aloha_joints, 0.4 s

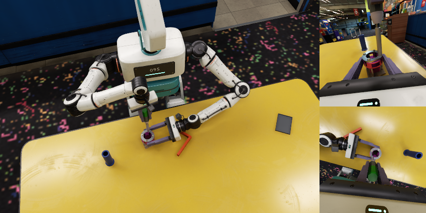R joints 103 28 -74 114 -70 105 -103, 341 -81 213, 1 1 -100, 22 -98 0, 28. L joints 51 43 -83 112 127 -16 106, 368 -88 55, 6 -97 -22, -100 -6 0, 72. Torso joints 252. Base. Camera 1045 -69 1379, -54 5 -84, 16 99 -5
[0.884, 0.745, -1.457, 1.959, 2.216, -0.287, 1.847, 0.56, 1.806, 0.493, -1.294, 1.993, -1.217, 1.826, -1.789, 0.22, 0.252, 0.000, 0.000, 0.000]

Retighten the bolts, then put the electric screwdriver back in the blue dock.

[0.893, 0.747, -1.464, 1.962, 2.213, -0.282, 1.856, 0.51, 1.740, 0.475, -1.233, 1.995, -1.252, 1.879, -1.770, 0.14, 0.250, 0.000, 0.000, 0.000]
